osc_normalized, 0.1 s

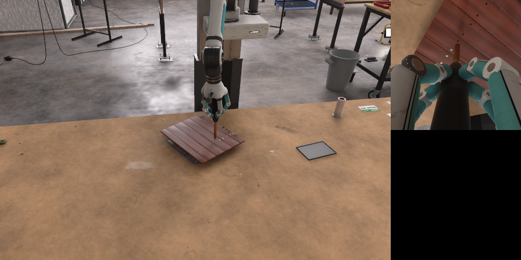R 640 -161 193, -3 8 -100, -97 -23 1, 26, tips 0 -22 145, 19 -7 144, 12 16 145, -12 18 145, -22 -7 145. Base. Camera 1743 -397 864, -82 11 -56, 14 99 0

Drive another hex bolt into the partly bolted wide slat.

[0.000, 0.000, 0.000, 0.000, 0.000, 0.000, 0.86, 0.000, 0.000, 0.000, 0.000, 0.000, 0.000, 0.000, 0.000, 0.000, 0.000, 0.000, 0.000, 0.000, 0.000, 0.000, 0.000, 0.000, 0.000]
